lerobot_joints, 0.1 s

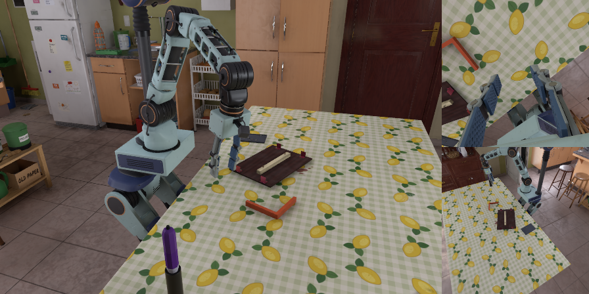R joints 14 22 -28 92 8 79 -11, 384 -263 244, -17 9 -98, -53 -85 2, 55. Torso joints 279. Base. Camera 677 -1083 726, -31 85 -43, 94 33 -3
{"j1.pos": 13.6, "j2.pos": 22.0, "j3.pos": -28.4, "j4.pos": 92.3, "j5.pos": 7.5, "j6.pos": 78.9, "j7.pos": -11.5, "grip.pos": 40, "t1.pos": 278.8, "forward.pos": 0.0, "left.pos": 0.0, "turn_left.pos": 0.0}

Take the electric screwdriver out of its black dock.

{"j1.pos": 18.7, "j2.pos": 24.0, "j3.pos": -29.5, "j4.pos": 87.5, "j5.pos": 8.2, "j6.pos": 79.2, "j7.pos": -16.0, "grip.pos": 40, "t1.pos": 278.8, "forward.pos": 0.0, "left.pos": 0.1, "turn_left.pos": 0.0}
